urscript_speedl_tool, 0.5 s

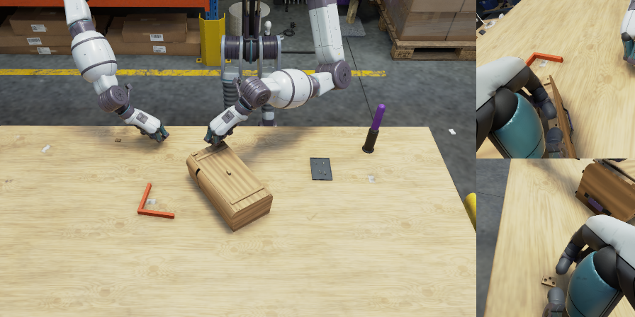R -333 1241 1271, 6 98 20, 91 3 -41, 11, tips 24 36 133, 26 81 135, 9 55 93. L -62 1133 1150, -12 98 18, 77 -3 64, 6, tips 24 -38 134, 27 -75 135, 8 -55 81. Base. Camera 1260, 1 73 68, 100 -1 0

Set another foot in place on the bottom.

speedl(in_tool([0.000, 0.000, 0.000, 0.00, 0.00, 0.00]), a=5) # right
rq_move(231) # right
set_thumb([0.000, 0.000, 0.000]) # right
set_index([0.000, 0.000, 0.000]) # right
set_middle([0.000, 0.000, 0.000]) # right
speedl(in_tool([0.000, 0.000, 0.000, 0.00, 0.00, 0.00]), a=5) # left
rq_move(250) # left
set_thumb([-0.001, 0.003, 0.001]) # left
set_index([-0.001, -0.003, 0.001]) # left
set_middle([0.000, 0.001, 0.005]) # left
set_base([0.000, 0.000, 0.000])
